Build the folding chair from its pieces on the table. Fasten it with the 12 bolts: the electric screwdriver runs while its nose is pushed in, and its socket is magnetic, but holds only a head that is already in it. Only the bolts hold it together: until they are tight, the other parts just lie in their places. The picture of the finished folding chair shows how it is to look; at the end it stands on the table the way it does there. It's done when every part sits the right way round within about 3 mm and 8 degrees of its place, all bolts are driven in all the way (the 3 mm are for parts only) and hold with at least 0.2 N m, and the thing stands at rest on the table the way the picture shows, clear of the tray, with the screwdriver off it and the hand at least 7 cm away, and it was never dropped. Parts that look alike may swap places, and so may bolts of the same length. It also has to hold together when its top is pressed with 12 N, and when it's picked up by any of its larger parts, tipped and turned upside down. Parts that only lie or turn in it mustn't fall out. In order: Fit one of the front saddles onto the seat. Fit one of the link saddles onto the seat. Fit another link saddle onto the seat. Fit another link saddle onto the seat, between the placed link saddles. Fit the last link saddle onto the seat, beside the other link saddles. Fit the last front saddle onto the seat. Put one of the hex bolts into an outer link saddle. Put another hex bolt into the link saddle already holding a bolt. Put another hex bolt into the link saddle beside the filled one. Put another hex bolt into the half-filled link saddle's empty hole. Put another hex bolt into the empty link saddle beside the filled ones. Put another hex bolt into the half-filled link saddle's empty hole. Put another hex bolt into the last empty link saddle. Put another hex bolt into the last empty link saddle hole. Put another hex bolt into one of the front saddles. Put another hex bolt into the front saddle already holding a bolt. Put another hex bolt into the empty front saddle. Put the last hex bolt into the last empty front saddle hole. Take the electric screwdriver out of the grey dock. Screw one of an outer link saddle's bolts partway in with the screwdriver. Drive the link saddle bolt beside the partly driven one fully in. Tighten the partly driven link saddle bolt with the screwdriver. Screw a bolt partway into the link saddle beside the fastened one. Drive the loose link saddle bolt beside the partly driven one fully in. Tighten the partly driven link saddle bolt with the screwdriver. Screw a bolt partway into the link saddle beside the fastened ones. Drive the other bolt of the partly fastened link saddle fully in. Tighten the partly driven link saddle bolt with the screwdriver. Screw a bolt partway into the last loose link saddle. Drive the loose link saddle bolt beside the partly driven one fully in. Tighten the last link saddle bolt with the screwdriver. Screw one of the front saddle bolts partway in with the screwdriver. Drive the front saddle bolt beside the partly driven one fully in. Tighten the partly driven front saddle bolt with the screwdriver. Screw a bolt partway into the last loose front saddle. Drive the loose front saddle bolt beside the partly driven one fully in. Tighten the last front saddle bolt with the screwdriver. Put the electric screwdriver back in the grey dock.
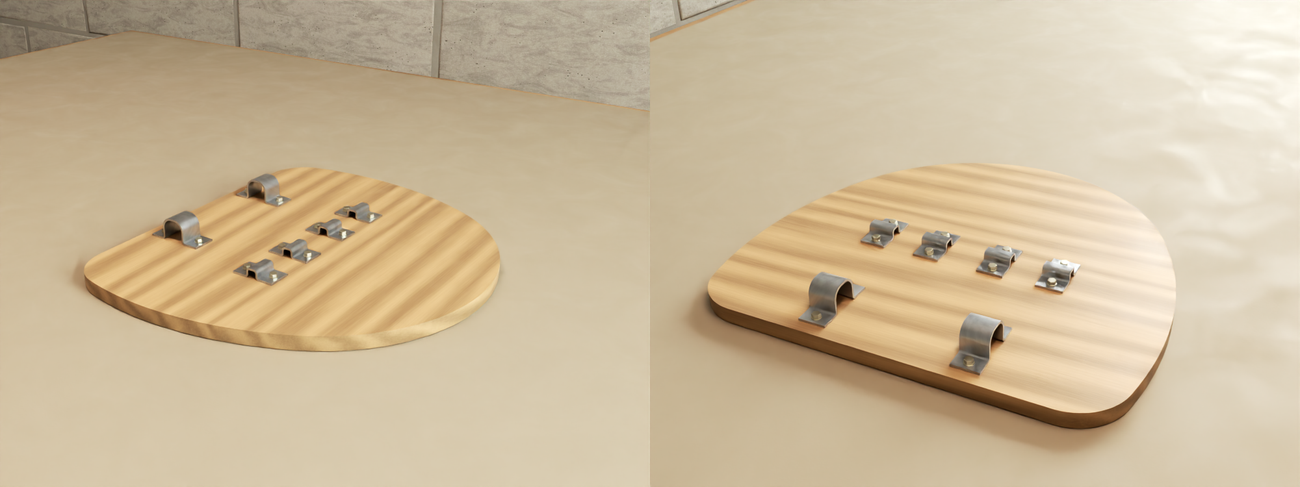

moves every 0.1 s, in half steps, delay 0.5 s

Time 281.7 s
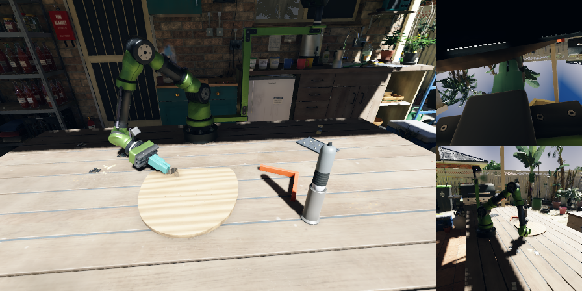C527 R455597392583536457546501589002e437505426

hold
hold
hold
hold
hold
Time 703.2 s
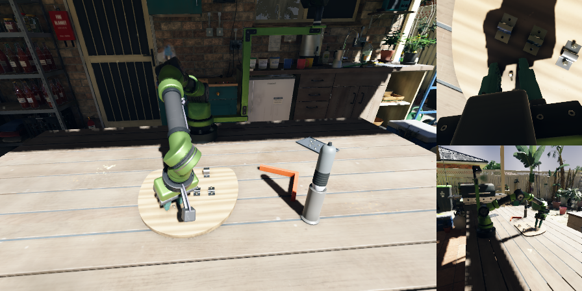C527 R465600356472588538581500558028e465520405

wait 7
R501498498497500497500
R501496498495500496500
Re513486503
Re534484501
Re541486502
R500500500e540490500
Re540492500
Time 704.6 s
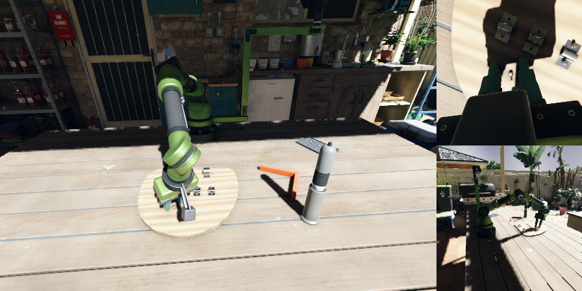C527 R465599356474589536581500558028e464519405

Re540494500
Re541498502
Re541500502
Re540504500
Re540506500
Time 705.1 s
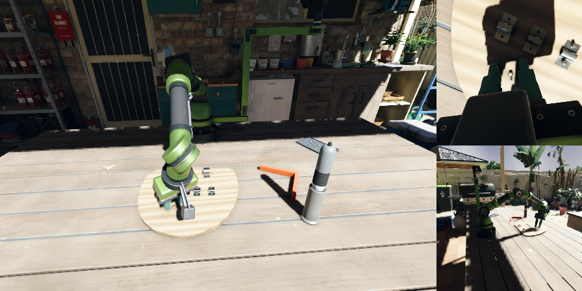C527 R465599356474590536581500558028e474516406

Re540508500
Re540512500
Re540514500
Re540518500
Re540520500
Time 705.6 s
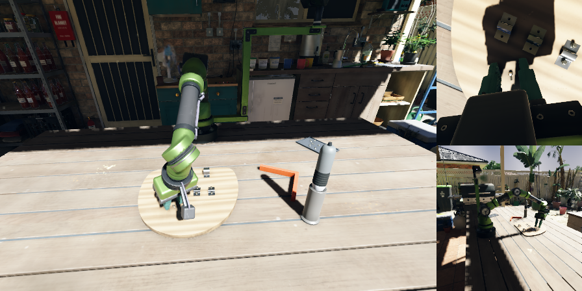C527 R465599356474589536581500558028e485517406

R501500498495500496503e533510505
R506500490481502486500
R510502482462502474500
R513500479449500464497
R513500482441500458500
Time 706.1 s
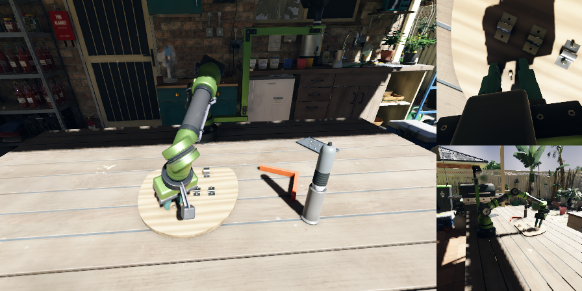C527 R465599356474589536581500558028e495521406

R511498488438500456500
R505494494439502457500
R500492497442502460500
R498492499445500462500e396462536
R499492502448500465500
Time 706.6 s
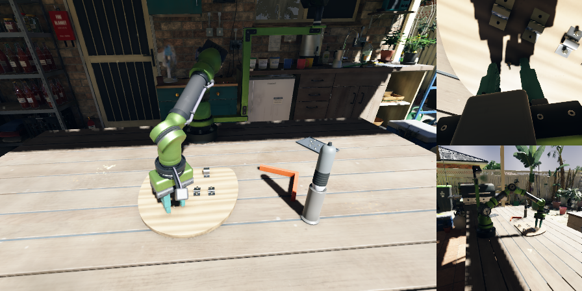C527 R468600352503600496582499558028e493505414

R497494503451502468503
R497494503453500466500
R499494502448500465500e421536489
R494494500447502467500
R493496499460502476497
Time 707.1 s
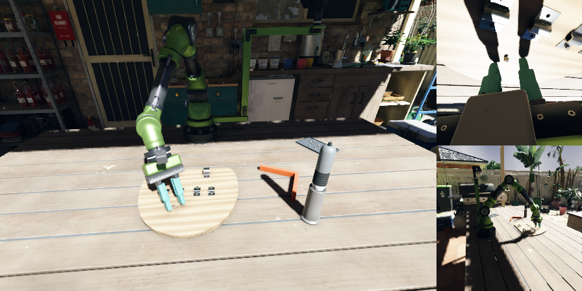C527 R469598352534582453582499558028e468492425

R494498500476500485500
R499498502488498492500
R500500500
R500500500500500500497
hold
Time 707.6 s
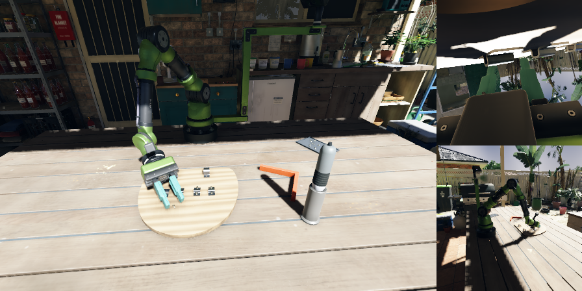C527 R468597352551543425583500556031e447500424

hold
hold
hold
R500500500500500500503
hold
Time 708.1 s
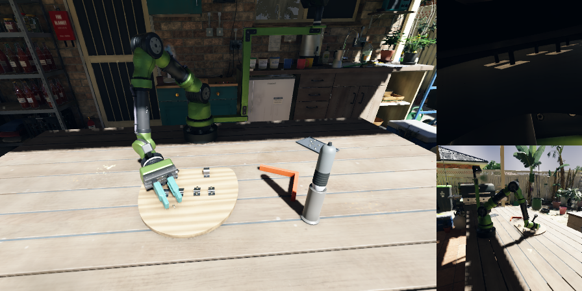C527 R467597353553537424582500557027e445502423

hold
hold
R500500500500500500497
hold
hold
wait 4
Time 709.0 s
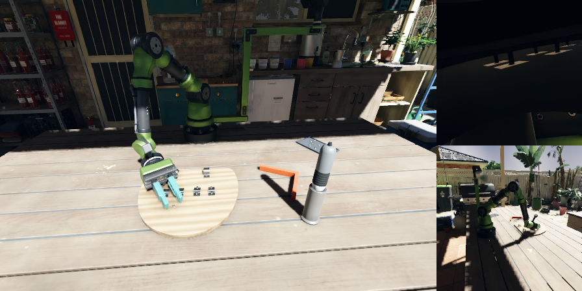C527 R467597353553537424582500557027e445502423

R500500500500500500503
hold
hold
hold
R500500500500500500497
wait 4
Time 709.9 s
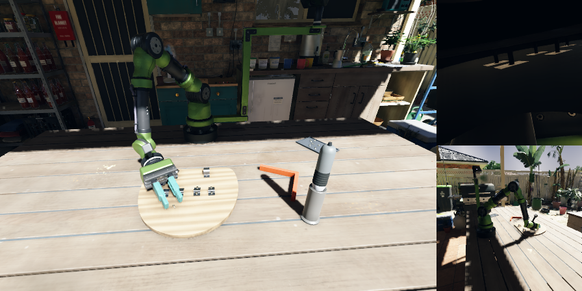C527 R467597353553537424582500557030e445502423

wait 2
R500502500
R500504500499500502503
R500504500
R499504502500498500500
R499504502
R500502500500500500503
R502500501500500500497
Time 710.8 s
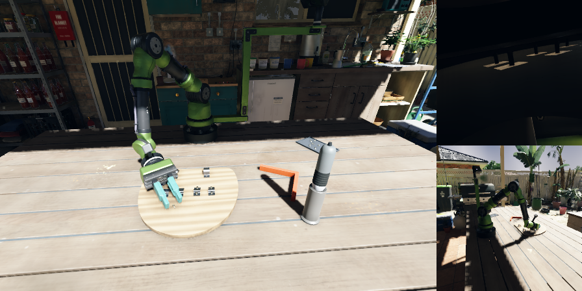C527 R467597353553537423582501557027e445503423

R502500501
hold
hold
hold
hold
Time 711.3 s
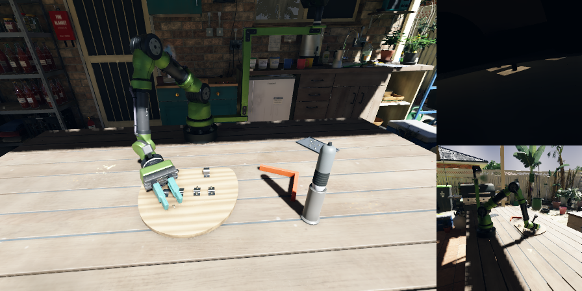C527 R467598353553537424582500557030e444503423

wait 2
R500500500500500500503
hold
R500500500500500500493
R500500500500500500493
hold
R500500500500500500493
hold
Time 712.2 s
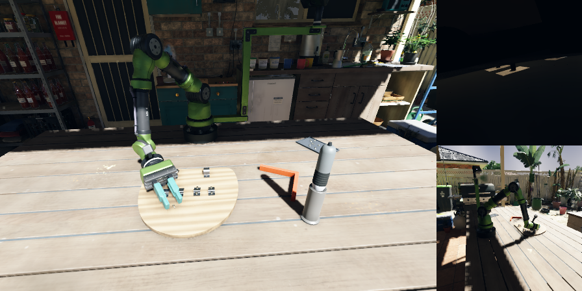C527 R467598353553537424582500557031e444503423

hold
hold
R500500500500500500494
hold
R500500500500500500497
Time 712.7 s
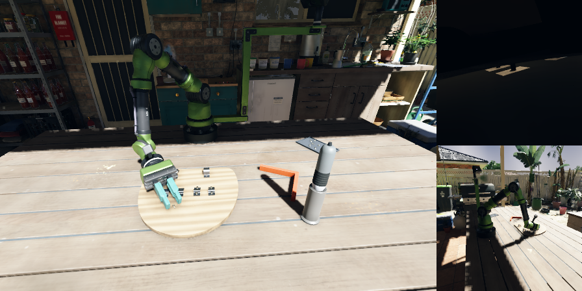C527 R467598353553537424582500557024e444503423

hold
hold
hold
hold
hold
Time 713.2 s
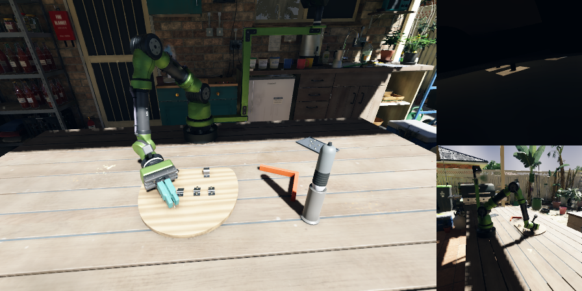C527 R467598353553537424582500557006e444503423

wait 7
R498496499503500503500
R498492499506500505500
R500486500515504510500
R502484504527506518500
R502486510538510523500
R501490514547518528500
R499494513548522527500
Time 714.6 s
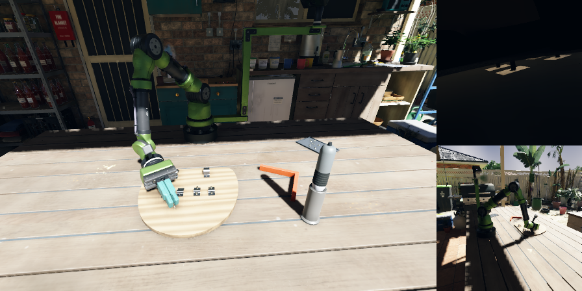C527 R467597353553540425582500558006e446502423

R499498510542520521500e565472520
R499500507537520519500e574486504
R503500508536518516500e588496494
R502502510541520514500
R502504513545524516500
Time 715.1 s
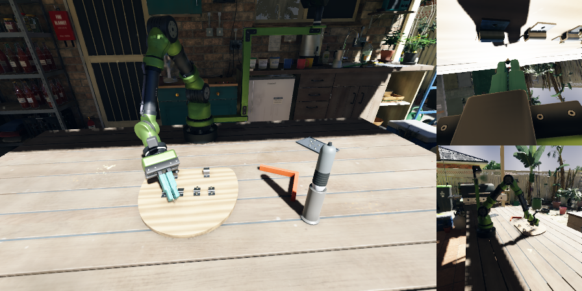C527 R468594355535570437587500549006e463488432

R502504515548526515500
R503506518550530512500
R503508521552536511500
R503512518542530507500
R504514514526520504500
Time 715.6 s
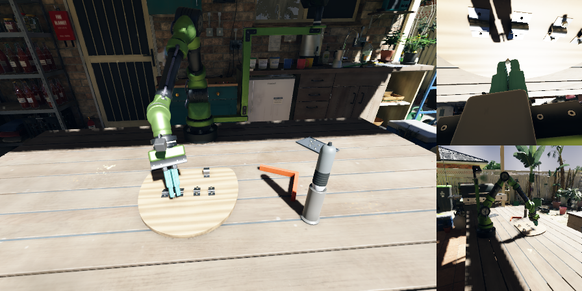C527 R468594357513592463594500533006e485488430

R501514508513512501500
R500510503
hold
R502502501
hold
